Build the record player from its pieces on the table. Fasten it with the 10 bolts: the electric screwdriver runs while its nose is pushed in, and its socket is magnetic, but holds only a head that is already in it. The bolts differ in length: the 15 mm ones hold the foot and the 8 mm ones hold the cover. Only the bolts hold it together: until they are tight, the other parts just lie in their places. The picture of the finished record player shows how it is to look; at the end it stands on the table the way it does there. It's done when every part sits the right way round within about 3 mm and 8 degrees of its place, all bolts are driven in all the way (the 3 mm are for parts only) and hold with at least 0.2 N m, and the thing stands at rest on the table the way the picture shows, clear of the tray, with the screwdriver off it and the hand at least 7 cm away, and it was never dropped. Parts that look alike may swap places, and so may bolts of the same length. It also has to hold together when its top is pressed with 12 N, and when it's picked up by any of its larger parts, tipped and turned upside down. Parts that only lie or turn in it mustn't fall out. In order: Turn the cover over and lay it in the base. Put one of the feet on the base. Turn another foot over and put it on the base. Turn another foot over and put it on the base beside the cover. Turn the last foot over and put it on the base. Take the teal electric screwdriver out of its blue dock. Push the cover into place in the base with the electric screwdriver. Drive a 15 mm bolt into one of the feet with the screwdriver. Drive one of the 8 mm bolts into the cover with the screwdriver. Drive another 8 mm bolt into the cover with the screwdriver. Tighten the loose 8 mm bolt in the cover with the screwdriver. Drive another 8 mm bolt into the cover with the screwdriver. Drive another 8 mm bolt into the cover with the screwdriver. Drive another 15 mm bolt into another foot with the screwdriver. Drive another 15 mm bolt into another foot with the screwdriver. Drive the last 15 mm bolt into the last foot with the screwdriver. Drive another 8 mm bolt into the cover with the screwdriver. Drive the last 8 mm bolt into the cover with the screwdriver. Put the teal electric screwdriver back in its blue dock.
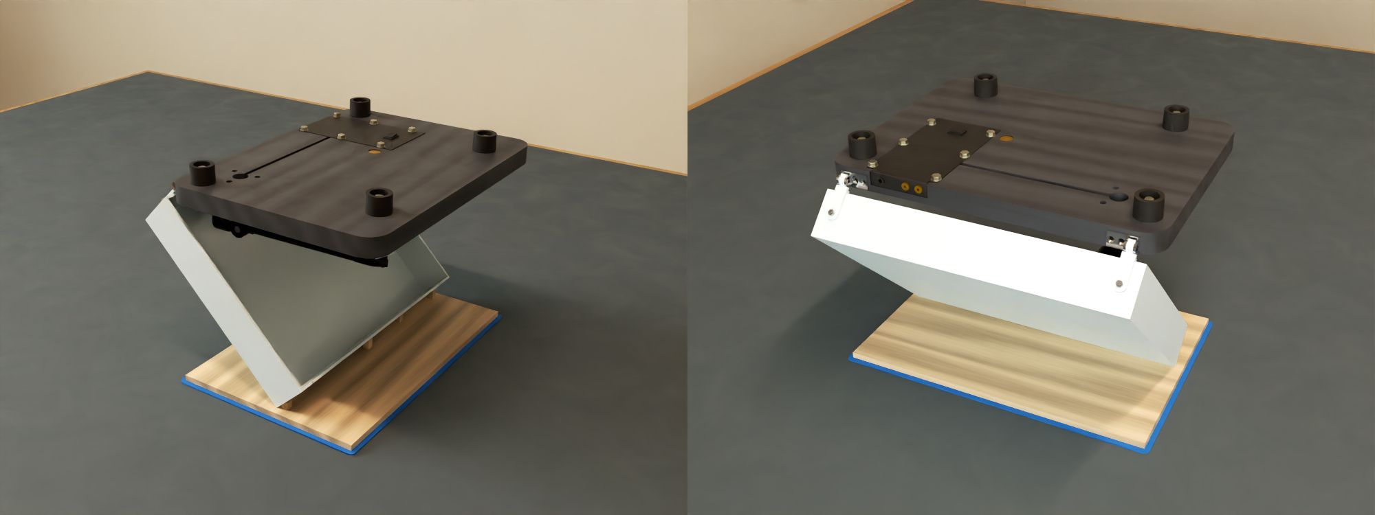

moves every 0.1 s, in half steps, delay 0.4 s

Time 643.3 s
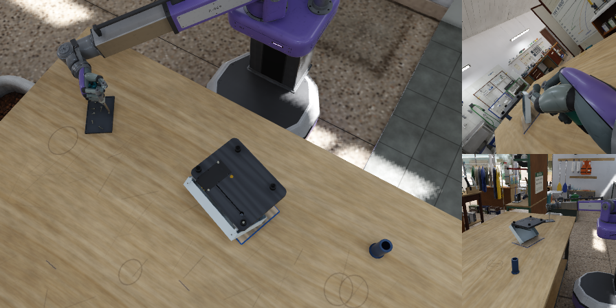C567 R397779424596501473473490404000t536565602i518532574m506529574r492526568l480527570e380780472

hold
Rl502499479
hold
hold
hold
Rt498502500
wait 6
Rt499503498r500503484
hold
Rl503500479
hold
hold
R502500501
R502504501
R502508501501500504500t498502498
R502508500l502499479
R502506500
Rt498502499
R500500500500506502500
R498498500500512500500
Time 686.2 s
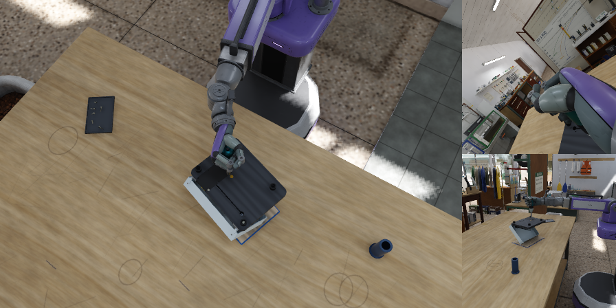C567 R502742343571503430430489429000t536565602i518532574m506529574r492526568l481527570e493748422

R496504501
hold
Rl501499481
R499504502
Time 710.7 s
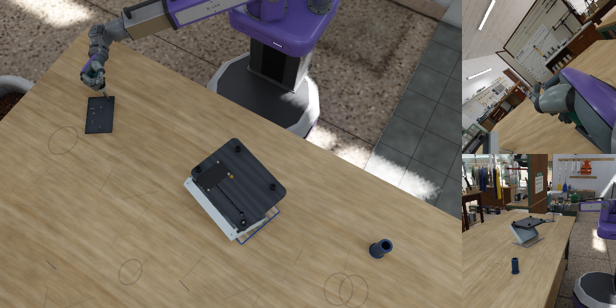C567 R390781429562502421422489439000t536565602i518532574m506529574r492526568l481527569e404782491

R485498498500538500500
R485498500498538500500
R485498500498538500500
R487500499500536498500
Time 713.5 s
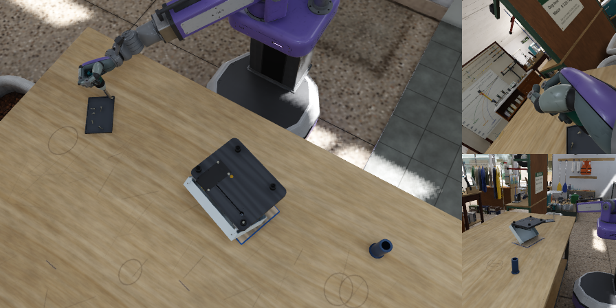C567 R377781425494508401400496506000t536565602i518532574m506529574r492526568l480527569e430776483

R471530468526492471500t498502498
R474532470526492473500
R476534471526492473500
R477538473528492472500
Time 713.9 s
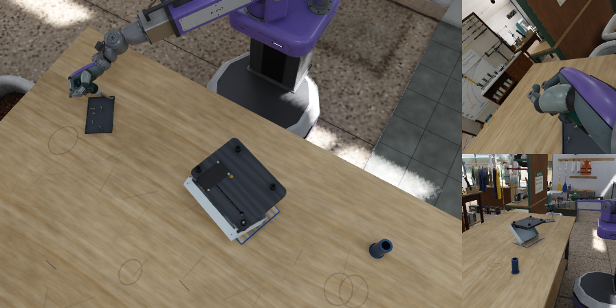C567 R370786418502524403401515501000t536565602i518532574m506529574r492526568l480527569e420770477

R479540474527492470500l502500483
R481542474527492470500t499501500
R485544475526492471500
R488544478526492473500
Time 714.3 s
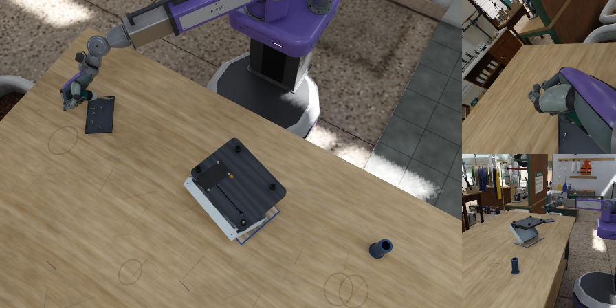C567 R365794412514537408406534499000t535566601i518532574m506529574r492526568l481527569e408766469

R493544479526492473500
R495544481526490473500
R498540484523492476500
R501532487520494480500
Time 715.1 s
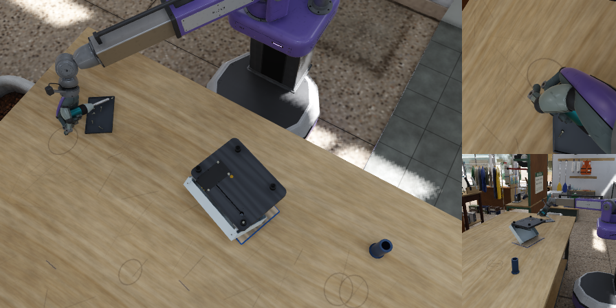C567 R360813403542554427426567507000t536565602i518532574m506529574r492526568l480527569e385767452

R500496502r499500491
Rt499501500
hold
hold
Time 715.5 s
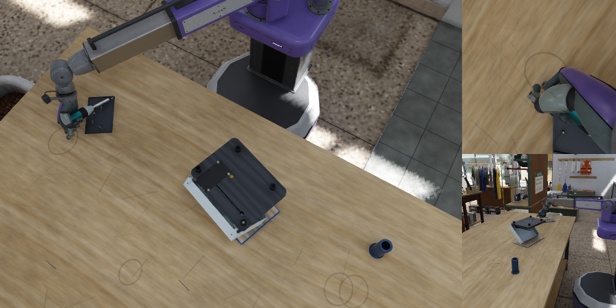C567 R361817402547555431430571509000t535565602i518532574m506529574r492526568l480527569e382768448

Rr500501491l502500483
hold
hold
hold
hold
Rr500501491
Rt498501499
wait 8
Rr501501492
hold
Rt499502499
hold
Rr500500492
hold
Rt499501500
R504496501500498498500
R514494497496490493500r499501492
R523494494492482485500
R531492492489476480500
R535492493486472479500
R537490492486470477500
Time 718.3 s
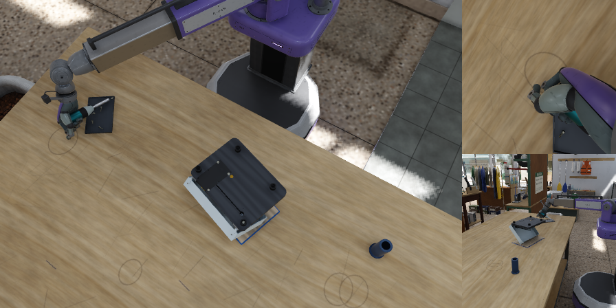C567 R361817402547554431430571508000t536565602i518532574m506529574r492526568l480527569e381769448

R538488494486472477500
R534486495489474480500t499502499
R527488499490480486500r500501492
R517494502496488491500
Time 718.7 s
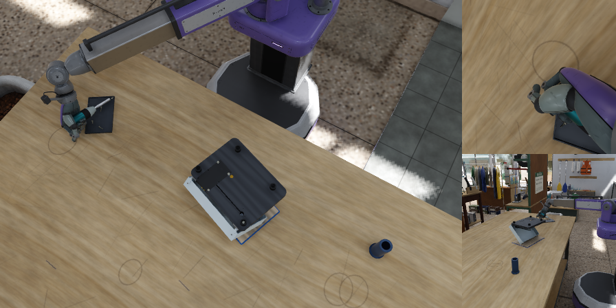C567 R367815401562543435439579493000t536565602i518532574m506529574r491526568l480527569e377771449

hold
R505498505
R504498507
R504498507
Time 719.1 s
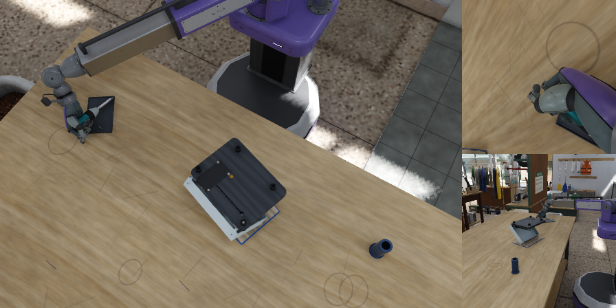C567 R374813400578528443452584476000t536565602i518532574m506529574r491526568l480527569e373774448

R501500506503502505500
R501504504508506515500
R499506502512510524500l502500483
R497508503515514527500
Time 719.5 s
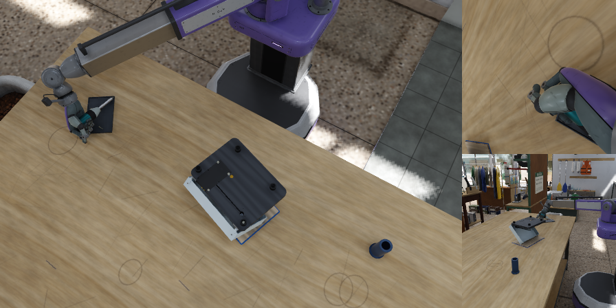C567 R375813401579526445454585474000t536565602i518532574m506529574r492526568l480527569e373775449

R495510503516514529500
R493510504516514529500
R493510504516516529500
R493508504518516530500
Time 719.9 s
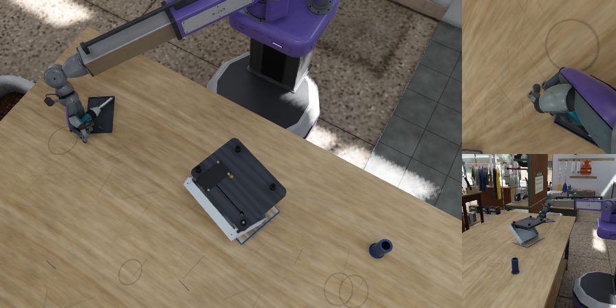C567 R375815401575534444447582479000t536565602i518532574m506529574r492526568l481527569e376773448

R497504503512512522500
R502498501500504502500
R508492500489496482500
R511488501485492473500
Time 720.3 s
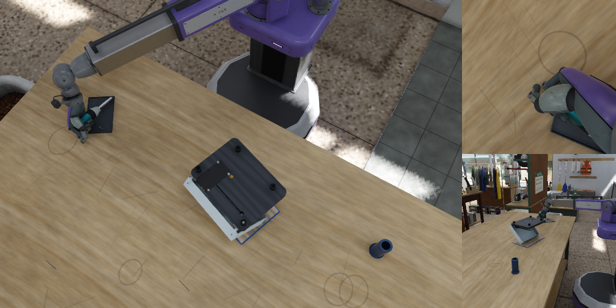C567 R372818401562553443431572493000t536565602i518532574m506529574r492526568l481527569e384770446

R509488502489494480500t498501499
R502496501500502500500r500501492
R497504503509510518500
R493506504515514527500
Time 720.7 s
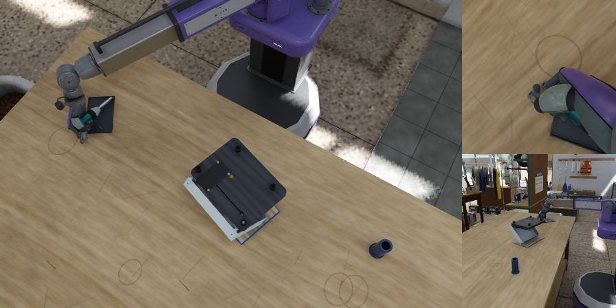C567 R372818401560557443429570495000t536565602i518532574m506529574r492526568l480527569e386769445

R495502503512512522500
R502496501500504502500
R508490500492496484500
R511488501487490472500
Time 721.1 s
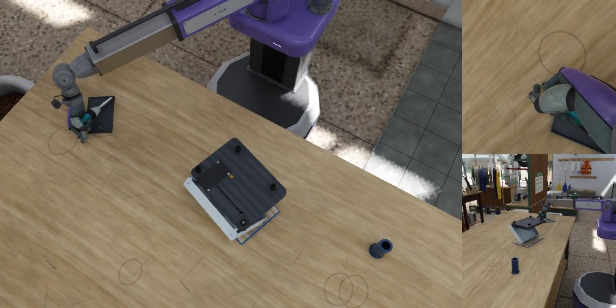C567 R372818401562554443431572493000t535565601i518532574m506529574r492526568l480527569e384770446

R513486501484490471500
R513484503484488471500t499502500
R509488502488492478500
R500498502500502500500
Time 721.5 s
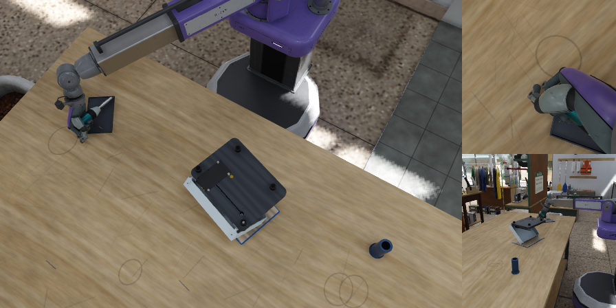C567 R372818401559557443429570495000t535565601i518532574m506529574r492526568l480527569e386769446

R496504501511512518500
R494506501515516527500
R490508502516516529500
R490508502516516531500
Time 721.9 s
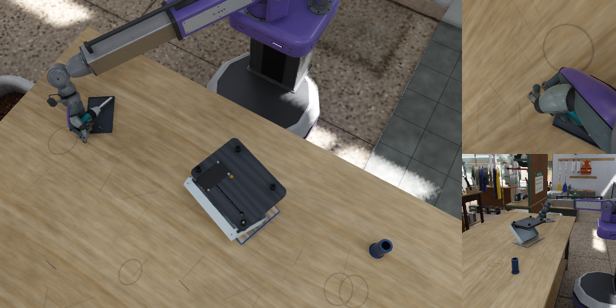C567 R375815401573539444443581482000t535565602i518532574m506529574r492526568l480527569e378772448

R494506501512512524500t499502498
R502498501503504503500
R508492500492494484500t498502499
R510488499485490473500t498501500
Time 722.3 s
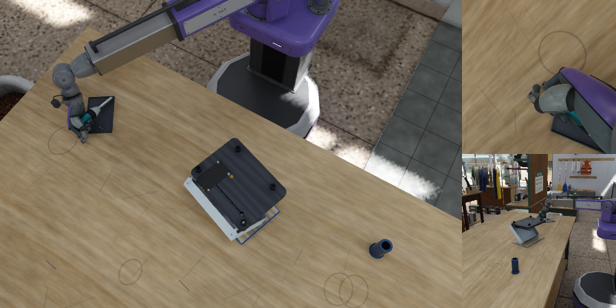C567 R372818401563553443432573493000t536565602i518532574m506529574r492526568l480527569e384770446

R508490500489494480500
R502496501500502500500
R498500500508508515500t499500500
hold
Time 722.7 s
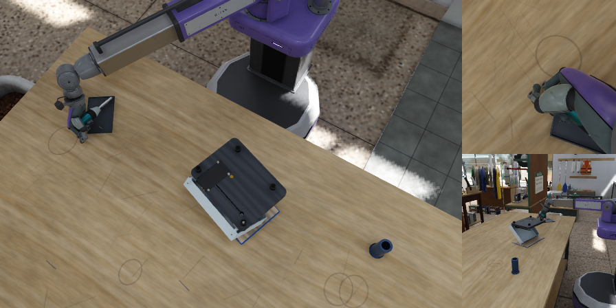C567 R372818401560557443429570495000t536566601i518532574m506529574r492526568l480527569e386769445

R498496499l503500483
R497492495t498501500
R496486491500502502500
R493484487t498502499l502500483
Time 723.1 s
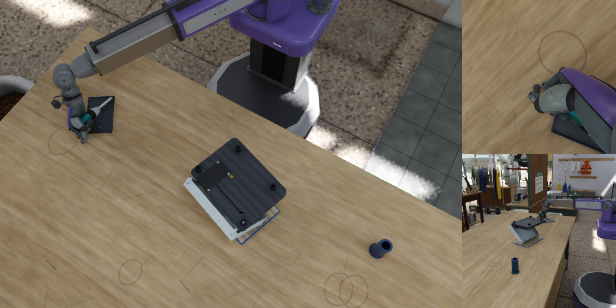C567 R373818401563553443432573493000t535565602i518532574m506529574r492526568l480527569e384770446

R493484487
R494488491t498502499r500500492
R497490495
hold
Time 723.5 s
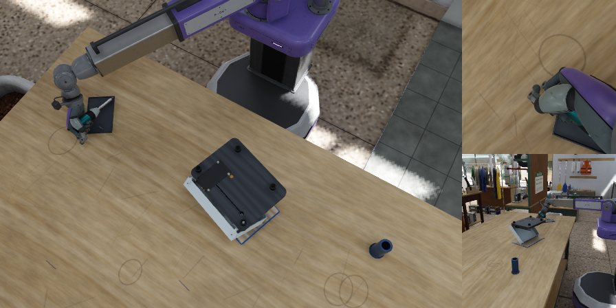C567 R372817399561555442430571494000t535564602i518532574m506529574r492526568l481528569e384769445

Rt498502499
hold
Rt497502499
Rl502500483
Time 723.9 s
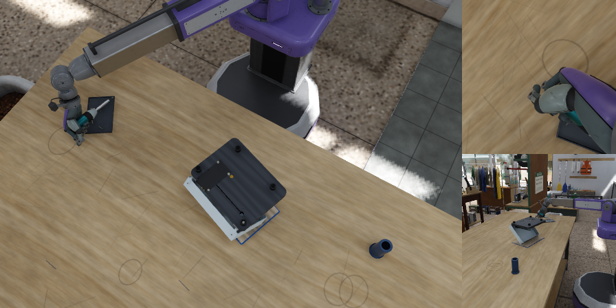C567 R370815397560555442430571494000t535565602i518532574m506529574r492526568l481527569e383767443

hold
hold
Rl501500483
hold
hold
Rl502500483
Rt498502499r500501493
hold
hold
hold
Rl502500483
hold
Rt499502498
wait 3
Rt498502500
hold
hold
Rr499500493
Rt498502499
R497496505502504501500
R488496509502510501500
R473496517502518500500
R459498525502528500500
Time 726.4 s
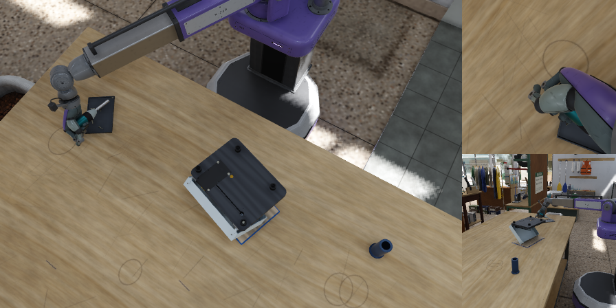C567 R370815397560555442430571494000t535565602i518532574m506529574r491526568l480527569e383767443

R455500532502532500500r500500493
R459502533502532501500
R470502528502524501500
R482500519502516501500l503500483
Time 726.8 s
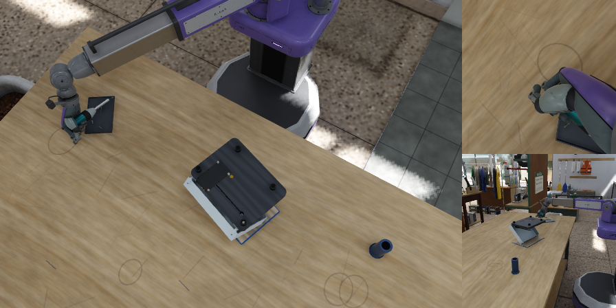C567 R366815399555555437430571500000t535565602i518532574m506529574r491526568l480527569e383767444

R494498508
Rr500501493
Rl502500483
R500496502
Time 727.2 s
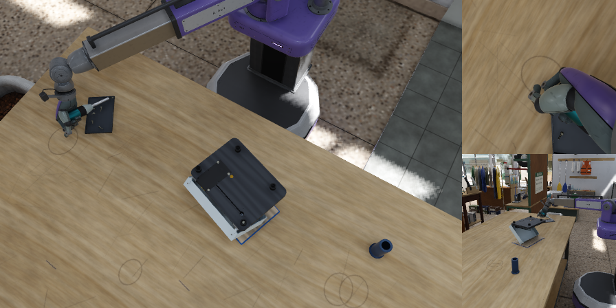C567 R358816404542555428431571514000t535565602i518532574m506529574r491526568l480527569e381768449

hold
hold
R502496501
Rt498501499r500500493
hold
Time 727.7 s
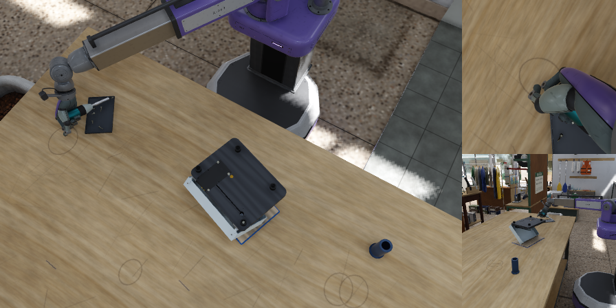C567 R358816405541555427431571516000t535565602i518532574m506529574r492526568l481527569e381768450

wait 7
Rt499502500
Rl502499483
hold
hold
hold
Rt499502498l502500483
hold
hold
hold
hold
R500498502502502501500
R499500504508504506500r501501493
R498504507516508513500
R496506507521510517500
R494506508524512521500t499501500
R494506508524514523500r500500493
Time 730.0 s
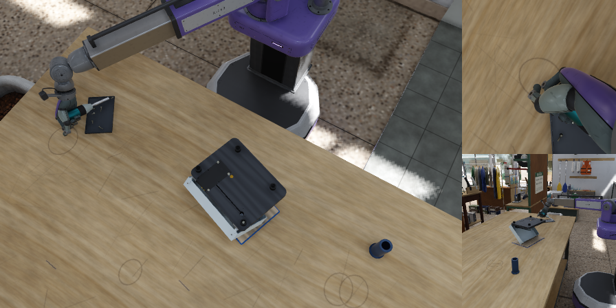C567 R358816405540556427431571516000t535566601i518532574m506529574r492526568l480527569e381768450

R494504508522514523500
R494504508522512521500r499500493
R496502507519510516500
R500502506511506510500
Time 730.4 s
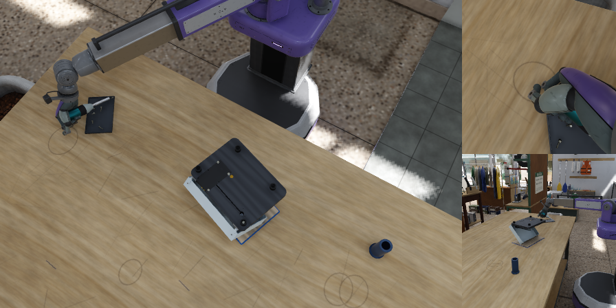C567 R356819406529568432425560528000t535566601i518532574m506529574r492526568l481527569e386767446

R501502506
R505500505
R505498505
R505498505t499501500
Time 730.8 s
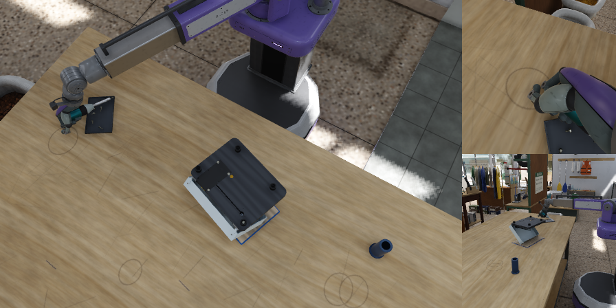C567 R354820408514579441421545541000t535565602i518532574m506529574r492526568l481527569e393767441

R505498503499498496500t499500500r500501493
R508494500491494488500
R512492497480488480500
R515490496473486476500l502500483
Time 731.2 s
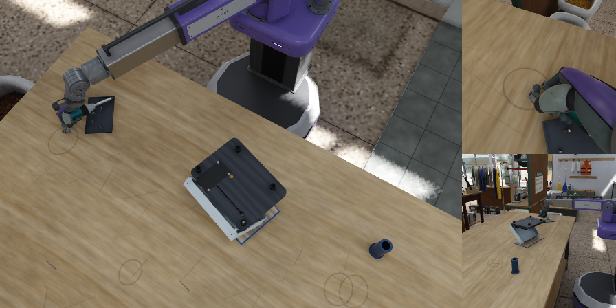C567 R354821408512580442420543543000t535565602i518532574m506529574r492526568l480527569e394768441

R515488496473486474500t498501499
R514486498473486474500
R512486499473486474500t498502499
R513486501473486476500l502500483
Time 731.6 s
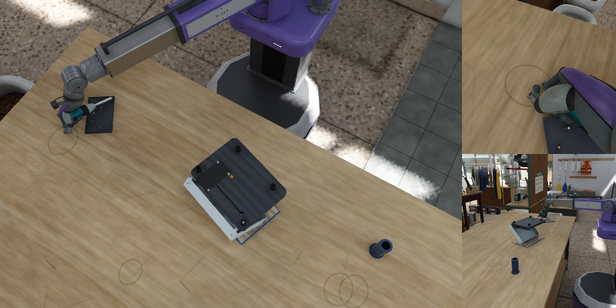C567 R356821408520575438422551536000t535564602i518532574m506529574r492526568l481527569e392768444

R509488502480490480500t498502500
R503496503497500497500
R495504505514510513500
R494506508522514521500
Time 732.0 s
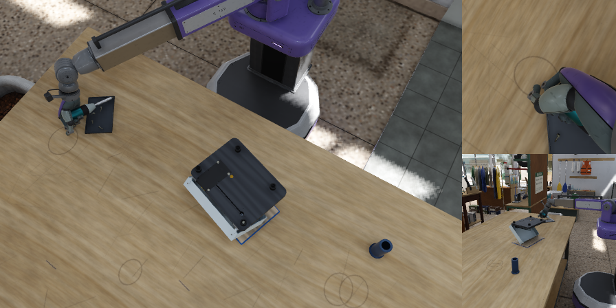C567 R359818406539558428430569518000t535565602i518532574m506529574r492526568l481527569e384769450

R495504505517512518500
R502498501502502501500r499500493
R508492500486494487500t497502499
R510486499478490479500
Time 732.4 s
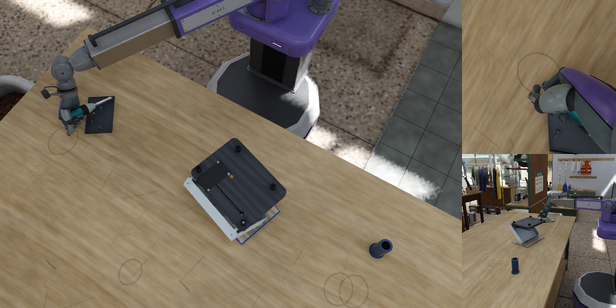C567 R360818406543554427432572514000t535565602i518532574m506529574r492526568l481527569e382769452

R511486501481492482500
R503494503498500499500t498502498
R496502507514508513500r500500493
R494506508522514521500
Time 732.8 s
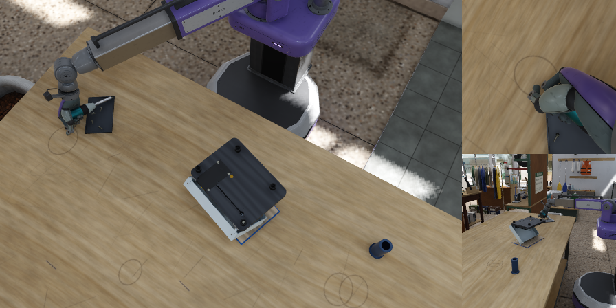C567 R359818406540557428430570517000t535565602i518532574m506529574r491526568l481527569e383769451

R492506508524516523500t498502499
R491506506525516525500
R495502505520512520500
R502496501503502503500
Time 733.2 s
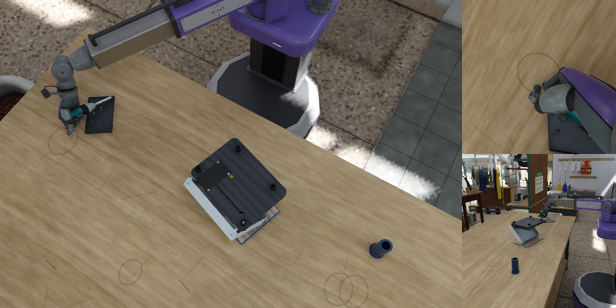C567 R360817406543553427432572513000t534565601i518532574m506529574r491526568l481527569e382769452

R508492498488494486500t498502500
R510490498480490478500
R513486495478488477500
R512484497476488477500
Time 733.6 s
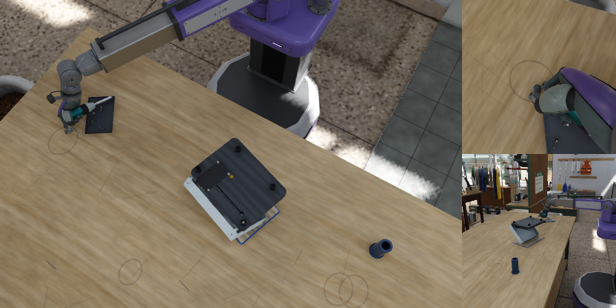C567 R357820408528569433424559529000t534565601i518532574m506529574r491526568l481527569e389768447

R510486498481492482500
R502496501497500497500t499503499
R497504505516510513500
R493506506524514521500
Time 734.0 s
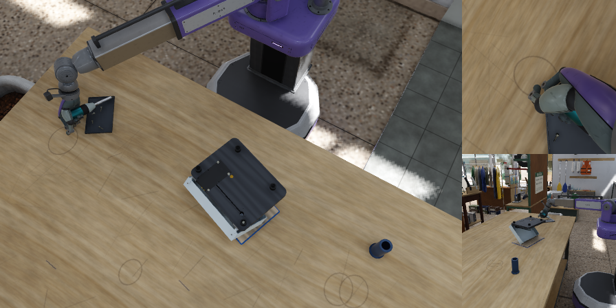C567 R359818406540557428430569517000t534565602i518532574m506529574r491526568l481527569e384769451

R495504505519512518500t498503498
R502498501505504503500r500501493
R506494500491496490500
R504492499491496488500t498502498
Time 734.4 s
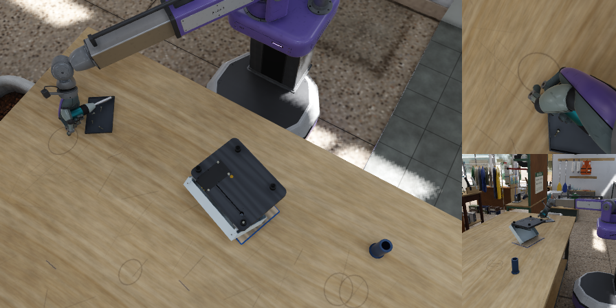C567 R360817406543553427432572513000t535565603i518532574m506529574r491526568l481527569e382769452

R500492498
R497490495t498502498r500500493
R492488494
R489484490
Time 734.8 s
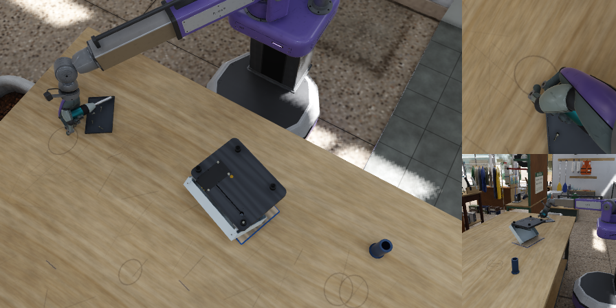C567 R359818406539558429430569517000t535566602i518532574m506529574r492526568l481527569e384769451

R487482491
R490486492l501499483
R495490495t498501500
hold
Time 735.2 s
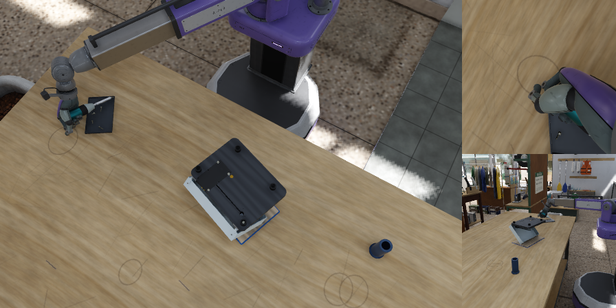C567 R359817405541555427432571515000t534566601i518532574m506529574r492526568l481527569e382768451

R500494500l502500483
hold
R500496502
hold
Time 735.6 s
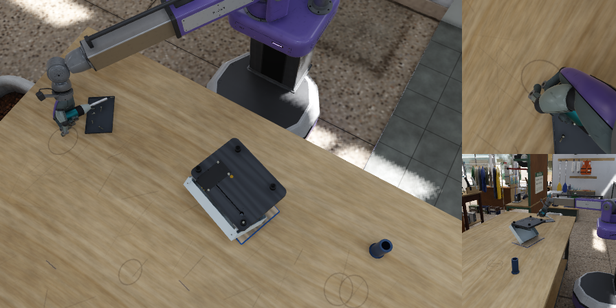C567 R356815403541555427432571516000t534566601i518532574m506529574r492526568l480527569e380767449

Rt498501500l502500483
hold
hold
hold
hold
hold
hold
hold
hold
Rr500500494
hold
Rt499502500
hold
hold
hold
Rt499502498
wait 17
Rr500501494
hold
hold
Rt499501499
hold
hold
hold
hold
Rr499500493l502500483
hold
Rt499501500
hold
hold
hold
Rt499501500
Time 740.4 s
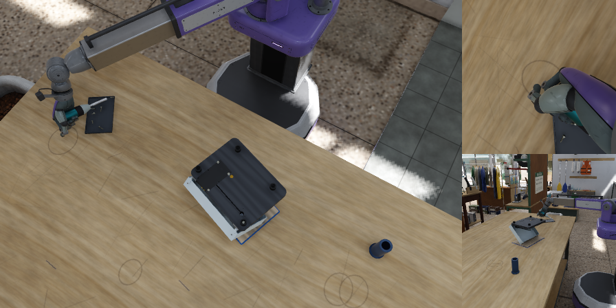C567 R356815403541555427432571516000t535565602i518532574m506529574r491526568l481527569e379766449

Rr500500494
Rt499500500
R502492501
R502488501
R503484503499500502500
R503482505498502507500t498501499
R502474510493504514500t498502499
R503462514487506520500
R507454519482506525500
R512450522480508528500
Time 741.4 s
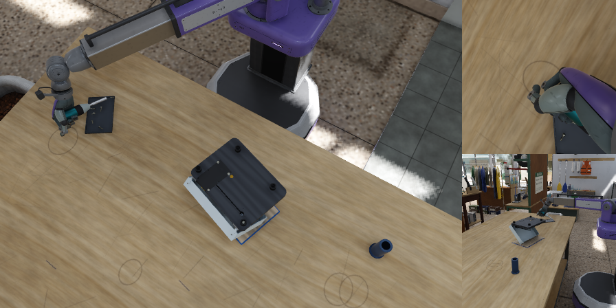C567 R356813403540555427431571515000t535564602i518532574m506529574r491526568l481527569e380765449

R515452525481508530500r500500493
R517452525481508530500
R521454526478508528500t498502500
R524454529478508528500
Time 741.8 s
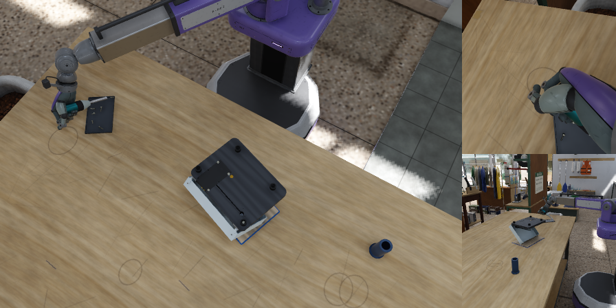C567 R357806406530552420422561511000t535565602i518532574m506529574r491526568l481527569e387763455

R525458535478508528500
R528458536479508530500
R532460535479508530500t498502499r501500494
R531462533478508528500
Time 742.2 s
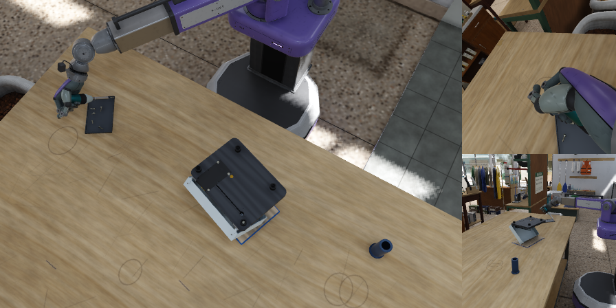C567 R360797410515544412411545508000t535565602i518532574m506529574r492526568l481527569e400762463

R532466535478508528500t498502498
R534468537478508528500
R536472534480508528500r500501494
R540476535478508528500t498502499
